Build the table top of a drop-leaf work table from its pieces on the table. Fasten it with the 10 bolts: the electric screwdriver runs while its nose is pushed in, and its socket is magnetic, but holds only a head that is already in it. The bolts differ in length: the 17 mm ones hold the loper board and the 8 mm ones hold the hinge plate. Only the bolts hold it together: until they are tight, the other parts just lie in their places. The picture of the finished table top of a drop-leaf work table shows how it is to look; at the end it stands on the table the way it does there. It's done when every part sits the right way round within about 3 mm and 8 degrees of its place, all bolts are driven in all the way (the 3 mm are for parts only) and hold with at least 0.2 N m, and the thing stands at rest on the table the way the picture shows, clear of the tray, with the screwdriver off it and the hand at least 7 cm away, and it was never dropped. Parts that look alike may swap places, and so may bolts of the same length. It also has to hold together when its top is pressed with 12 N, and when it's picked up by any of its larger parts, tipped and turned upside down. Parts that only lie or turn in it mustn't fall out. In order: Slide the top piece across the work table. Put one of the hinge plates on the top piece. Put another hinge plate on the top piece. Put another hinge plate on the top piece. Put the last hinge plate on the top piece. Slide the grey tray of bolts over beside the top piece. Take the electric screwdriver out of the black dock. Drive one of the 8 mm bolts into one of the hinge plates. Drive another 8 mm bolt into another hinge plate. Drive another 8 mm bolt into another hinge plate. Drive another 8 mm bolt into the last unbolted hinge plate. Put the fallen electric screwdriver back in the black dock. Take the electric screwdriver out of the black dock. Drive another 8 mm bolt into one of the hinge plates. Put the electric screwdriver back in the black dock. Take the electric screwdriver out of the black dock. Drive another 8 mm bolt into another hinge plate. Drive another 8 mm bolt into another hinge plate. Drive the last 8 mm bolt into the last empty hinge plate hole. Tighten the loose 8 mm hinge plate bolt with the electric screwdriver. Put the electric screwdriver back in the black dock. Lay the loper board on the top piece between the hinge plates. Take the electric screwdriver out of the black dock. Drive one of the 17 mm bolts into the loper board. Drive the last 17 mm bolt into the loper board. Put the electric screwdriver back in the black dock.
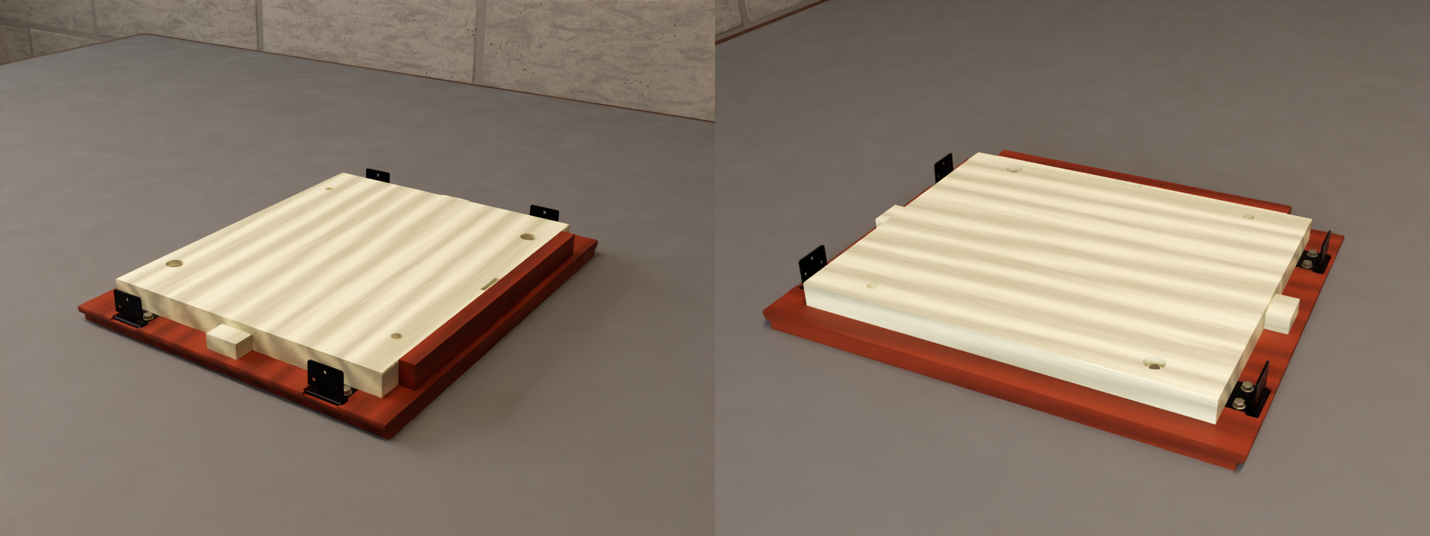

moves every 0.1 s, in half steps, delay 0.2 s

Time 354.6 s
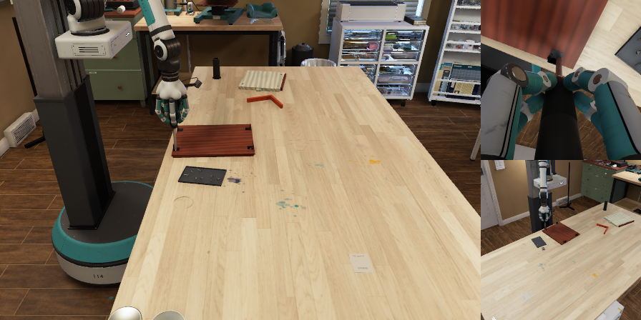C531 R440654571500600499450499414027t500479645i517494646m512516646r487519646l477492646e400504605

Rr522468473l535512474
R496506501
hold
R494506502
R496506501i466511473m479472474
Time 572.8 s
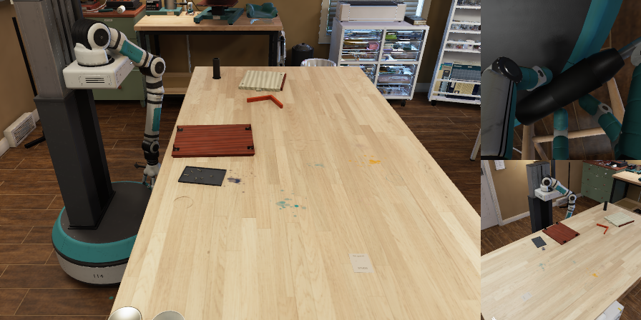C531 R385810690500600500593500538042t500473645i611464631m517523646r482524646l388464630e396647705

Rt500503499i500500499m499499500r501499500l499500499
Rt500508497i498501502m496494497r504495497l504501503
Rt500513495i495502505m494492496r505492496l506502505
Rt500515493i494502505m492489494r507490494l506502505
Rt500514493i493502506r506491495l506502505
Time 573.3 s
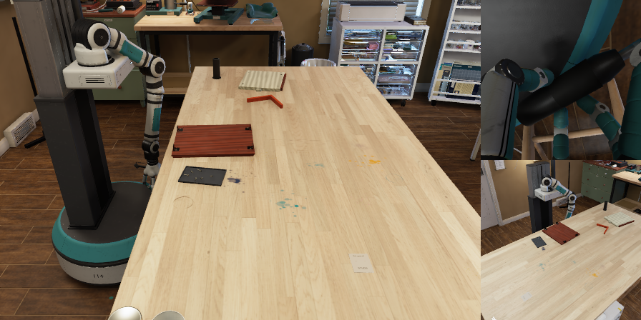C531 R385810690500600500593500538035t500475645i610464632m515521645r485521645l390464631e396647705

Rt500514493i494502505m493490495r506491496l506502505
Ri494502504m494490495l506502504
Ri497501502l506502504
Rt500514493i498501502l507502504
Ri496501503l507502504
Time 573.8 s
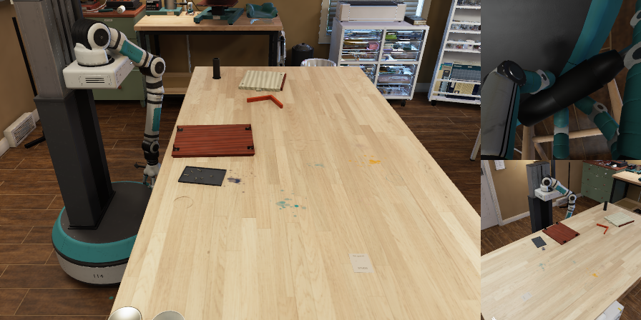C531 R385810690500600500593500538032t500476645i602467639m513519645r486520645l398467637e396647705

Ri497501502l506502504
Ri499500500r505491496l505501503
Ri502499498l505501503
Rl504501502
hold
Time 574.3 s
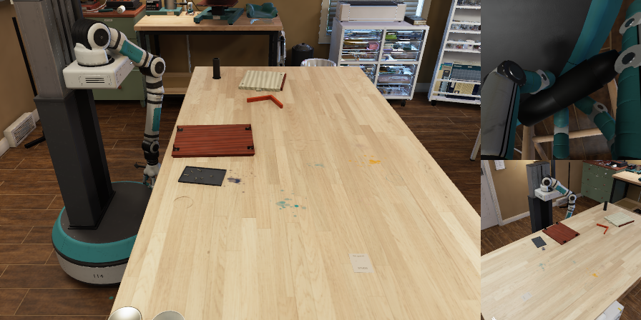C531 R385810690500600500593500538032t500476645i595469643m514519645r486520645l407470643e396647705

Rm495489495
hold
hold
hold
hold
Rr504491496
hold
hold
hold
hold
hold
hold
Rm496489495
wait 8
Rr503491496
hold
hold
hold
hold
Rm496488495
hold
hold
hold
hold
hold
hold
Rm497488494
hold
Rt500515492
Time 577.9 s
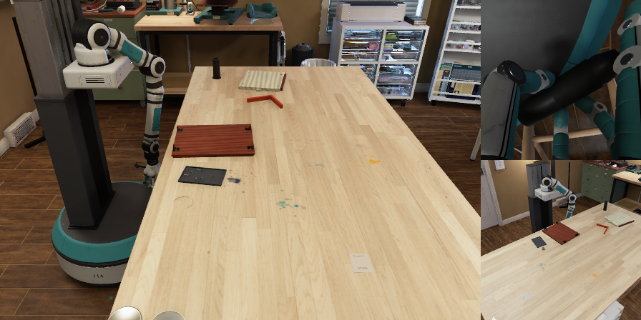C531 R385810690500600500593500538032t500476645i595469643m514519645r486520645l410471645e396647705

hold
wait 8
Rt500518490m496487493r504489495
Rt500520489m494485492r506487494
Rt500521488m494484492r506486493
R499498498t500522488
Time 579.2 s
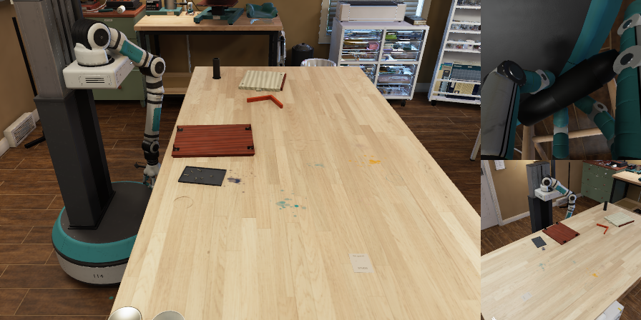C531 R385810690500600500593500538031t500476645i595469643m514519645r486519645l410471645e396647705

R499494498
R500492500
R500490500
R500482500m494483491
R500476500
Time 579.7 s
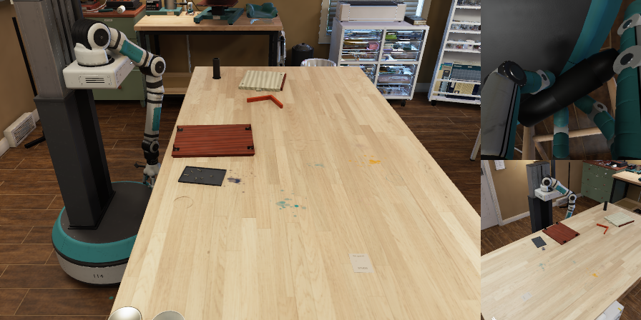C531 R385809690500600500593500538031t500476645i595469643m514519645r486519644l410471645e396646705

R500474500t500522487
R499472498
R500468500
R500468500
R500480500r505486494
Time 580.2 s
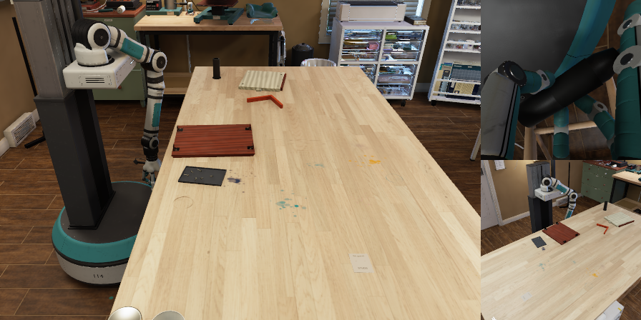C531 R385803690500600500593500538031t500476645i595469643m514518645r487519644l410471645e398642708

hold
hold
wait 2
Rr504486493
hold
hold
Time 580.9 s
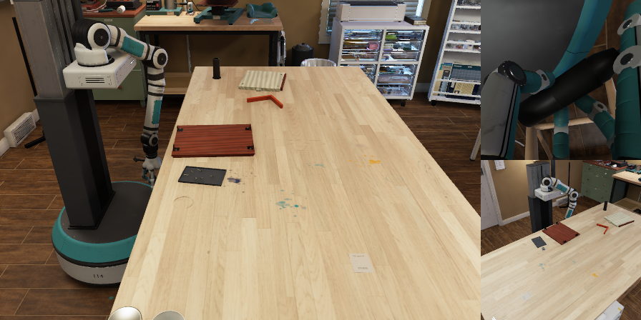C531 R385800690500600500593500538031t500476645i595469643m514518645r487519645l410471645e399638709

hold
hold
hold
hold
hold
hold
hold
hold
hold
hold
Rr503486494
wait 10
Rm495483491
Rt501523486
Rt501523486
Rt501523486
Rt501523486
Rt501523486
Rt501523486
Rt501523486
Rt501523486r503487494
Rt501523486
Rt501523486
Rt501523486
Rt501523486
Rt501523486
Rt501523486
Rt501523486
Rt501523486
Rt501523486
Rt501523486r502487494
Rt501523486
Rt501523486
Rt501523486r502487495
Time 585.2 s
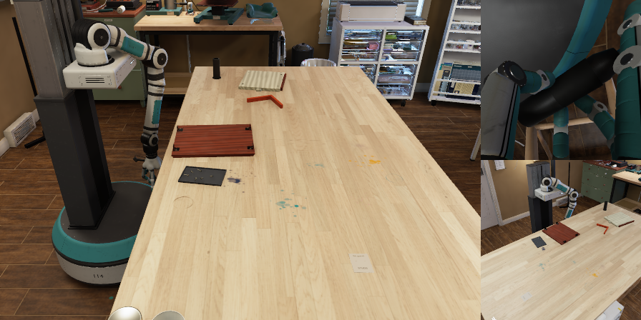C531 R385800690500600500593500538031t500476645i595469643m514518645r486519645l410471645e399638709

Rt501523486
Rt501523486
Rt501523486
Rt501523486
Rt501523486
Rt501523486
Rt501523486
Rt501523486
Rt501523486
Rt501523486
Rt501523486
Rt501523486
Rt501523486
Rt501523486
Rt501523486
Rt501523486
Rt501523486
Rt501523486
Rt501523486
Rt501523486
Rt501523485
Rt501523485
Rt501523486
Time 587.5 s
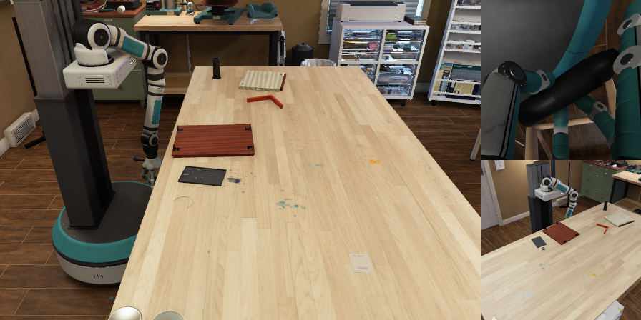C531 R385800690500600500593500538031t500476645i595469643m514518645r486519645l410471645e399638709

Rt501522486
Rt501522486
Rt501522486
Rt501523486
Rt501523486
Rt501522486
Rt501522487
Rt501522486
Rt501523486
Rt501523486
Rt501522487
Rt501522487
Rt501522486
Rt501523486
Rt501523486
Rt501522487
Rt501522487
Rt501522486
Rt501523486
Rt501523486
R500488500t501522487
R498470501t501522487
R500456503t501522487
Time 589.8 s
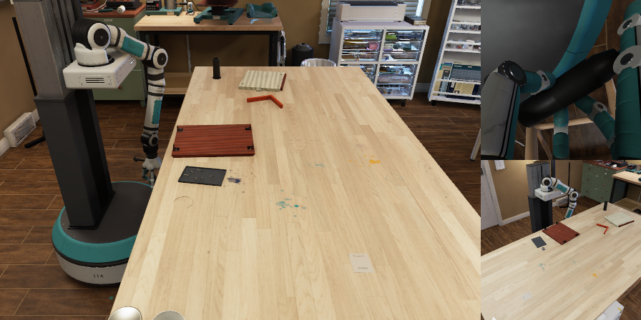C531 R385800690500600500593500538031t500477645i595469643m514519645r486520645l410471645e399638709

R500450506t501522486
R499448508502498499500t501523486
R501444510504496499500t501523486
R502440517504492499500t501522487
R503436524506488498500t501522487
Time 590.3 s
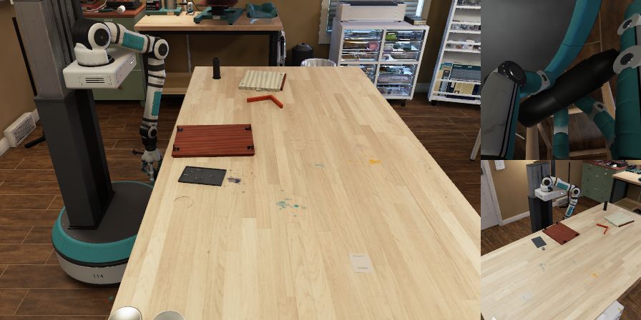C531 R385788692501600500592499539031t500477645i595469643m514519645r486520645l410471645e400628713

R502434533510484496500t501522487
R502434538512480495500t501523486
R501436544512478495500t501523486m494483491
R503434546513478494500t501522487
R503432546512478492500t501522487
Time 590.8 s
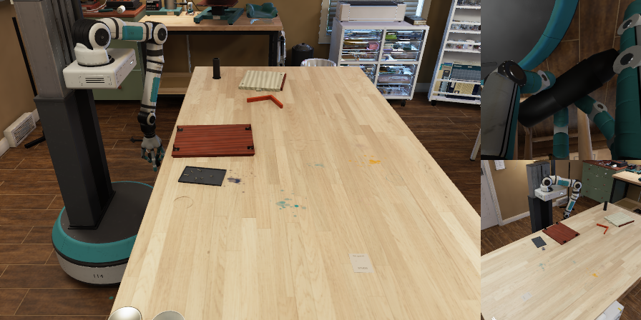C531 R386770701503600508586493551031t500477645i595469643m514519645r486519645l410471645e400612719

R503434546512478492500t501523486m495482491
R504434547513478491500t501523486
R503434546513478491500t501523486
R503434546512478492500t501522486
R504434544512478489500t501522486
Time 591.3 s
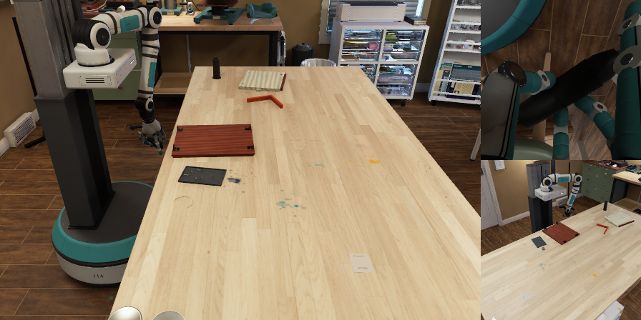C531 R387753714508598521572480566031t500477645i595469643m514519645r486520645l410471645e395595723

R503434543512478489500t501522486
R503434543512480489500t501522486
R504432544511480488500t501522487
R504432544511480488500t501522487
R504432544512480487500t501522487
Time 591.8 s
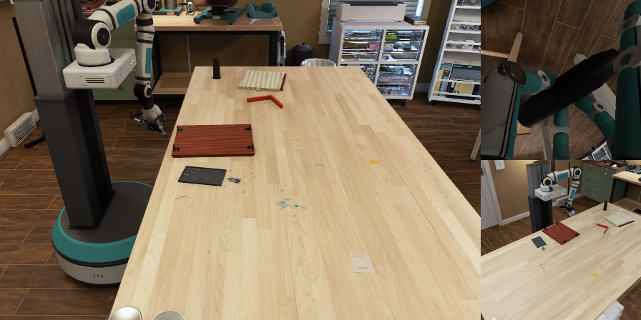C531 R388735727512594533555466577031t500477645i595469643m514519645r486520645l410471645e390578724

R506432543511480485500t501522487
R509432540511480485500t501522487
R511432540511480485500t501522487
R511430540510480484500t501522487
R511430540510482484500t501522487r502487495
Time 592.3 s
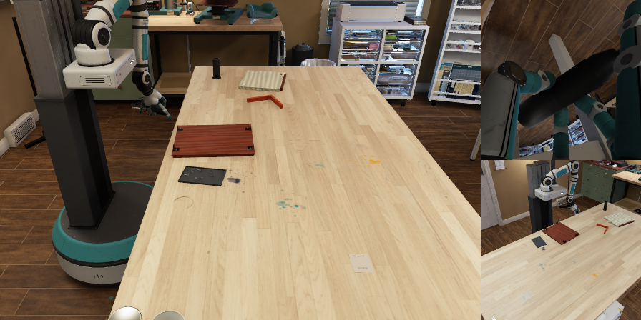C531 R390717739517588544534453581031t500477645i595469643m514519645r486520645l410471645e384562720

R511430540510482484500t501522487
R514432538510482481500t501522487
R514430538510484481500t501522487
R513430536510484481500t501522487
R515430535510484481500t501522487
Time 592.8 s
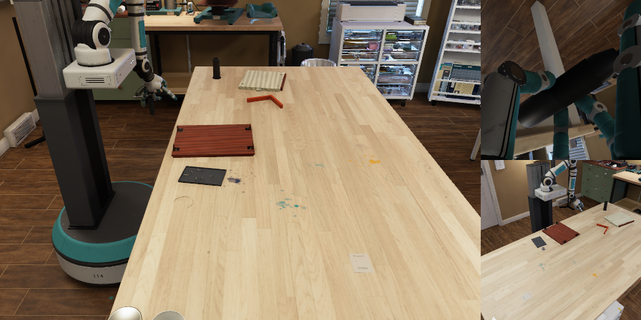C531 R394698751522581555510442581031t500477645i595469643m514519645r486520645l410471645e380547714

R516430534510486481500t501522487
R516430534508486479500t501522487
R515430535508486479500t501522487
R516428537508486479500t501522487m494482490
R517428535507486478500t501522487
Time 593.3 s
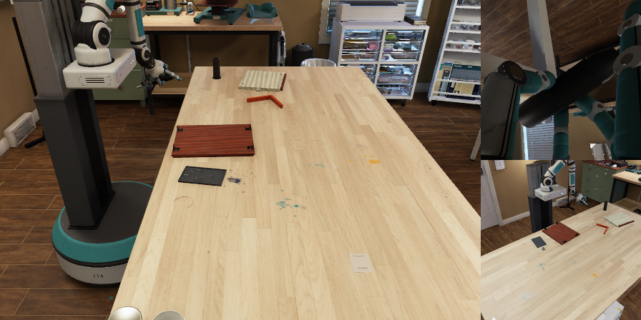C531 R399680761528571565487436576031t500477645i595469643m514519645r486520645l410471645e375536705

R516428534507486478500t501522487
R516430534507488478500t501522487
R517430535507488478500t501522487
R516430537507488478500t501522487
R517430535507490478500t501522487
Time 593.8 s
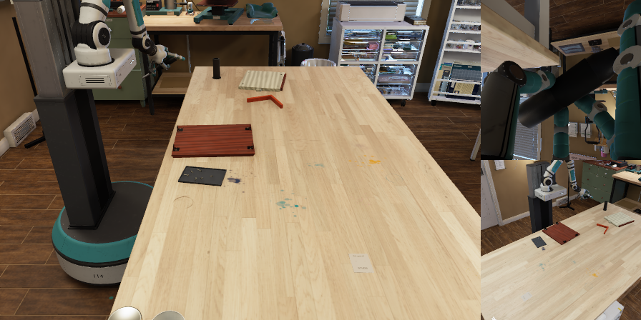C531 R403661771533560573464437569031t500477645i595469643m514519645r486520645l410471645e372527696

R519430531507490475500t501522487
R522432526506492473500t501522487
R525432523506492473500t501522487
R530432519505494472500t501521487
R536434511505496469500t501522487r501486494
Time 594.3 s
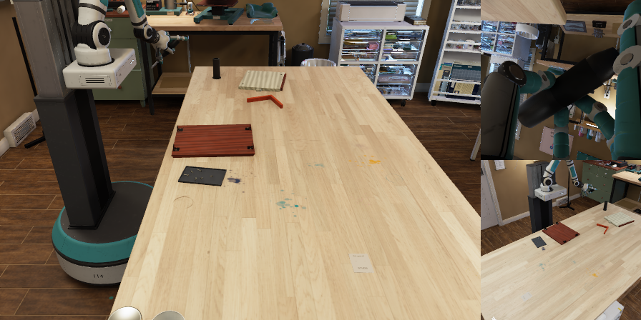C531 R409642781538548579444444561031t500477645i595469643m514518645r486520645l410471645e369521688

R541436504505498469500t501522487
R543442497503498470500t501522487
R547448490503500470500t501521488r501486495
R552454484502504469500t501521488
R554460477503506470500t501522487
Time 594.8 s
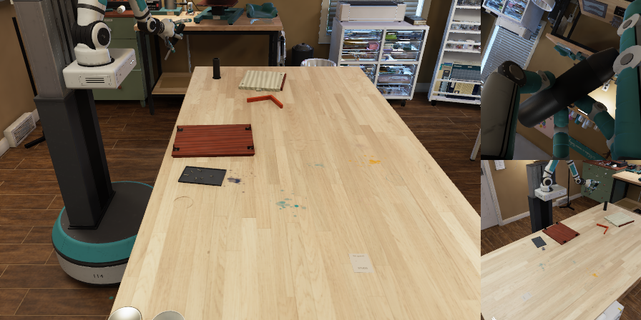C531 R420625783546533582428460557031t500477645i595469643m514518645r486519645l410471645e369518682

R553464472502506472500t501522487m494483491
R553468467500506473500t501522487
R553470464500506473500t501522487
R555472465502508475500t501522486
R556474467502508475500t501522486
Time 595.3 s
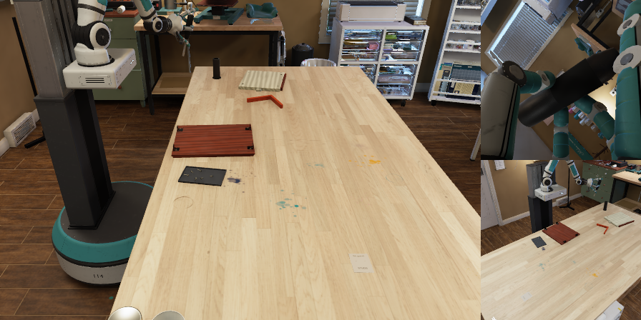C531 R435615776557518580422480560031t500477645i595469643m514518645r486519645l410471645e372518679

R556476473502508475500t501522486
R556480483502508477500t501521487
R554486498501506483500t501521488
R550492512501504489500t501521488
R545498522502502493500t501522487
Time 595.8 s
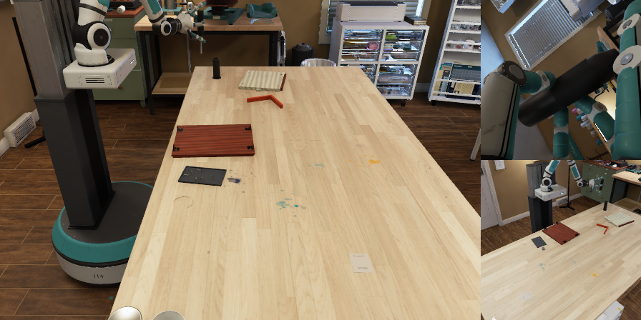C531 R451609770565504576424497565031t500477645i595469643m514519645r486520645l410471645e378519679

R538502528t501522487
R532502531t501522487
R529504533499502498500t501522487
R526504530t501522487
R522504526500500500500t501522487r500485494
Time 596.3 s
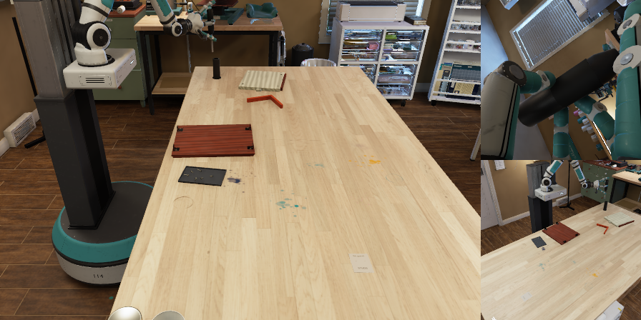C531 R463610777566500575425500566031t500477645i595469643m514519645r486520645l410471645e385525685

R514500517t501522487
R505498506t501521488
Rt501521488r501486494
Rt501521487
Rt501522487
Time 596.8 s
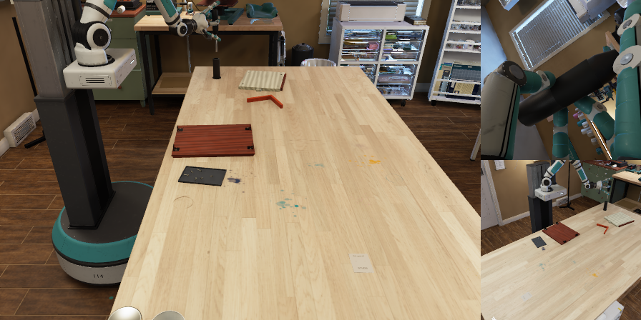C531 R468611783566500575425500566031t500477645i595469643m513519645r486519645l410471645e388528689

Rt501522487
Rt501522487
Rt501522487
Rt501522487
Rt501522487
Rt501522487
Rt501522487
Rt501522487m495482491
Rt501522487
Rt501522487
Rt501521487
Rt501521487
Rt501522487
Rt501522487
Rt501522487
Rt501521488
Rt501521488
Rt501522487
Rt501522487
Rt501522487r502486494
Rt501522487
Rt501522487m496482491
Rt501522487
Rt501521487
Rt501521488
Rt501522487
Rt501522487
Rt501521487
Rt501521488
Rt501522487
Rt501522487
Rt501521488
Rt501521488
Rt501522487
Rt501522487
Rt501522487
Rt501521488
Rt501521488
Rt501522487
Rt501522487
Rt501522487
Rt501521488
Rt501521488
Rt501522487
Rt501522487
Rt501522487
Rt501521487
Rt501521487
Rt501522487
Rt501522487
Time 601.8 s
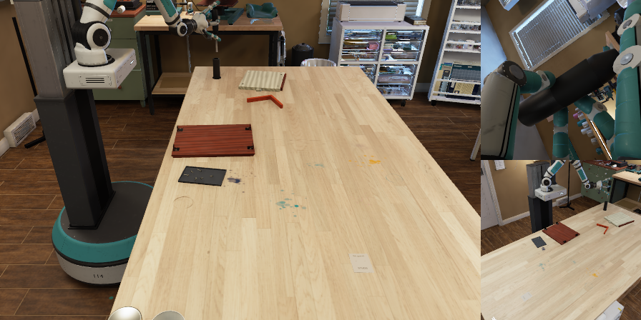C531 R468611783566500575425500566031t500477645i595469643m514519645r486519645l410471645e388528688

Rt501521487
Rt501521488
Rt501521487
Rt501522487
Rt501522487
Rt501521487
Rt501521487
Rt501521487
Rt501522487
Rt501521487
Rt501521487
Rt501521487
Rt501521487
Rt501521487
Rt501521487
Rt501521488r502486493
Rt501521488
Rt501521488
Rt501521488
Rt501521487r501486494
Rt501522487
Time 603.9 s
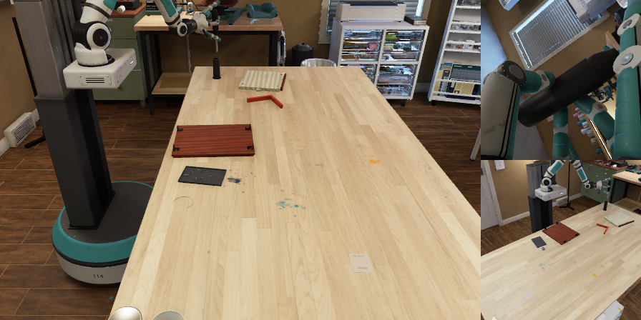C531 R468611783566500575425500566031t500476645i595469643m514518645r486519645l410471645e388528688

Rt501522487
Rt501521488
Rt501521488
Rt501521487
Rt501522487
Rt501522487
Rt501521488
Rt501521488
Rt501522487
Rt501522487
Rt501522487
Rt501521488
Rt501521488r501487495
Rt501522487
Rt501522487
Rt501522487
Rt501522487
Rt501522487
Rt501522487
Rt501522487
Rt501522487
Rt501522487
Rt501522487
Rt501522487
Rt501522487
Rt501522487
Rt501522487
Rt501522487
Rt501522487
Rt501522487
Rt501522487
Rt501522487
Rt501522487
Rt501522487
Rt501522487
Rt501522487
Rt501522487
Rt501522487
Rt501522487
Rt501522487
Rt501522487
R497498497t501522487
R497500497t501522487
R497504497t501522487
